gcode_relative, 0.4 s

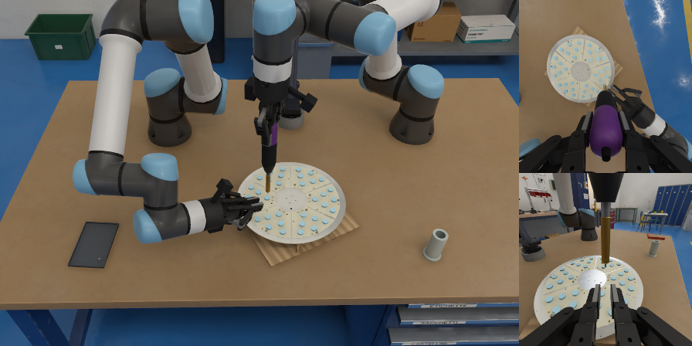R 533 -138 157, -47 84 -28, 88 48 0, 14. L 512 -97 379, 1 -1 -100, 93 -38 1, 35. Camera 1305 -138 1034, -71 2 -70, 2 100 0

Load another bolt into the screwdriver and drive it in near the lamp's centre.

T1 G91 G1 X11.4 Y-71.5 Z-21.9 A-9.6 B-4.4 C-18.0 S10.0
T2 G91 G1 X-30.0 Y6.7 Z-31.9 A0.0 B0.0 C0.1 S25.2
